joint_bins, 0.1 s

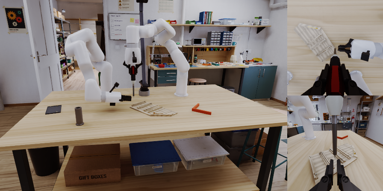R joints 119 -30 -138 148 62 70 -162, 364 -182 855, 0 99 -11, 100 -1 -2, 8. L joints -73 -34 109 84 32 84 37, 367 -142 1045, 0 1 -100, 0 -100 -1, 28. Camera 1562 -283 1245, -94 17 -30, 17 98 0

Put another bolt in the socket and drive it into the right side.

123 135 122 128 118 133 148 26 140 135 120 143 123 121 126 0
